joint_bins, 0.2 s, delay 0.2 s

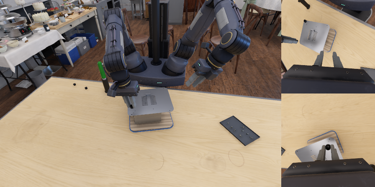R joints -31 51 -18 60 3 75 19, 570 -3 178, 0 15 -99, 0 -99 -15, 17. L joints 10 16 -2 87 10 79 15, 450 253 238, -1 -50 -87, -49 75 -43, 30. Torso joints 430. Camera 1000 199 657, -71 -25 -66, -26 96 -8

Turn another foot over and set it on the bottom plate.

128 131 127 126 126 128 129 28 125 131 127 125 97 123 104 70 128
